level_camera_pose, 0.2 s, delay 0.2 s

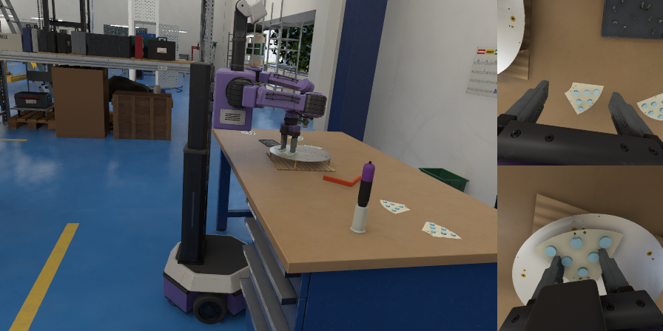R 230 442 1770, 1 100 0, -60 1 80, 57. L 338 374 2115, 1 100 0, -20 1 98, 94. Base. Camera 523, 2 29 96, 100 -8 0
R558610692501600500440501580057 L584594779501600500480501598094 B500500500

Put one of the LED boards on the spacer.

R557612693500600500439500579047
